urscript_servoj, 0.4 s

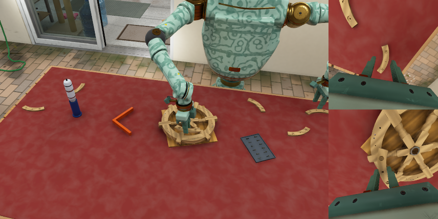R joints 91 31 -104 73 -108 76 -62, 582 -185 86, 5 13 -99, -99 13 -3, 22. L joints 42 100 -74 131 -129 64 -54, 259 423 71, 0 -2 -100, -97 -25 0, 42. Torso joints 306. Base. Camera 1427 -90 985, -71 -17 -68, -22 98 -1
servoj([1.5957, 0.5396, -1.8106, 1.2748, -1.8860, 1.3345, -1.0886]) # right
rq_move(204) # right
servoj([0.7408, 1.7422, -1.2925, 2.2926, -2.2461, 1.1126, -0.9355]) # left
rq_move(158) # left
set_torso([0.306])
set_base([0.000, 0.000, 0.0000])

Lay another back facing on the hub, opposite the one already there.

servoj([1.5860, 0.4504, -1.8851, 1.1032, -1.9111, 1.4046, -1.1483]) # right
rq_move(255) # right
servoj([0.7860, 1.7632, -1.4335, 2.2570, -2.2863, 1.0335, -0.9099]) # left
set_torso([0.310])
set_base([0.000, 0.000, 0.0001])
